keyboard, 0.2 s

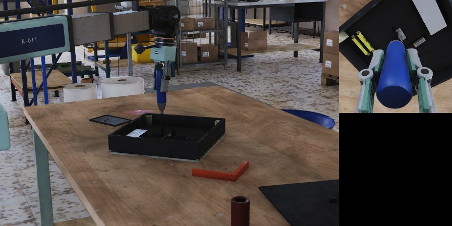R -38 370 1805, -10 99 -8, -61 0 80, 31. Base. Camera 583, -1 25 97, 100 2 0

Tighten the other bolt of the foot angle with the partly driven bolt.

> a3 f1 w3 x10
